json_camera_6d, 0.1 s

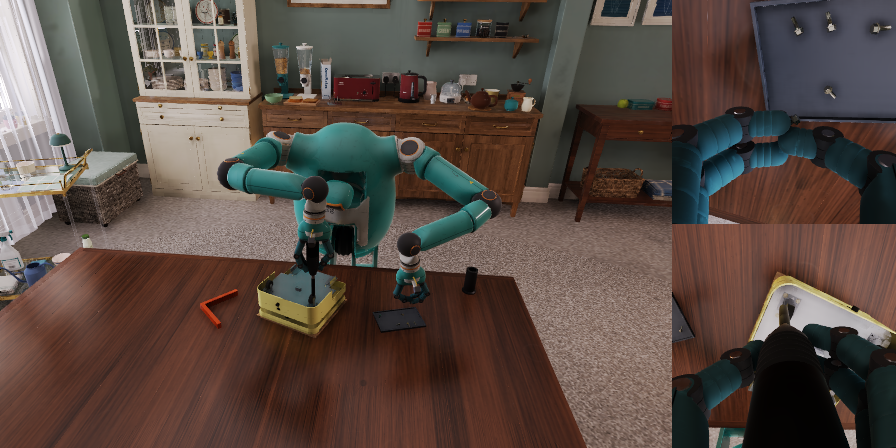R -64 118 1267, -4 89 46, -100 -3 -2, 22, tips 0 -20 146, 12 21 146, -12 18 147. L 245 250 1434, 13 81 57, -99 16 0, 0, tips 0 5 129, 12 -4 130, -12 -4 130. Base. Camera 922, 1 -89 -46
{"right": {"position": [-0.064, 0.118, 1.267], "rotation": [-0.001, 0.458, -0.889, -0.999, -0.033, -0.016], "gripper": 0.022, "thumb": [0.000, -0.020, 0.146], "index": [0.012, 0.021, 0.146], "middle": [-0.012, 0.018, 0.147]}, "left": {"position": [0.245, 0.250, 1.434], "rotation": [0.087, 0.567, -0.819, -0.988, 0.157, 0.004], "gripper": 0.000, "thumb": [0.000, 0.005, 0.129], "index": [0.012, -0.004, 0.130], "middle": [-0.012, -0.004, 0.130]}, "base": [0.000, 0.000, 0.000]}

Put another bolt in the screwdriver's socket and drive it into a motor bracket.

{"right": {"position": [-0.047, 0.093, 1.274], "rotation": [-0.001, 0.458, -0.889, -0.999, -0.033, -0.016], "gripper": 0.007, "thumb": [0.000, 0.011, 0.129], "index": [0.012, -0.006, 0.133], "middle": [-0.012, -0.004, 0.138]}, "left": {"position": [0.232, 0.229, 1.420], "rotation": [0.060, 0.544, -0.837, -0.997, 0.073, -0.024], "gripper": 0.000, "thumb": [0.000, 0.003, 0.128], "index": [0.012, -0.004, 0.129], "middle": [-0.012, -0.003, 0.129]}, "base": [0.000, 0.000, 0.000]}
